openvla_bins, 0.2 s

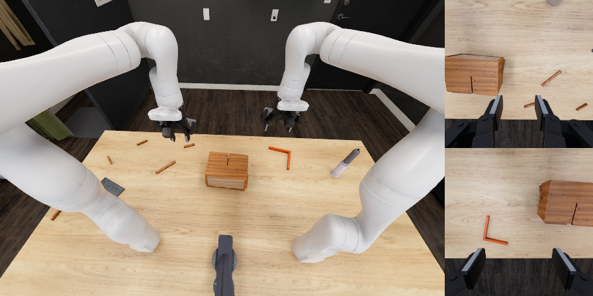R 220 -81 673, 0 64 77, -100 -4 4, 85. L -156 -43 622, 0 64 77, -100 -3 2, 44. Camera 1581, 0 -64 -77

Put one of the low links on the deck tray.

128 128 128 128 128 128 255 123 131 153 128 110 106 85
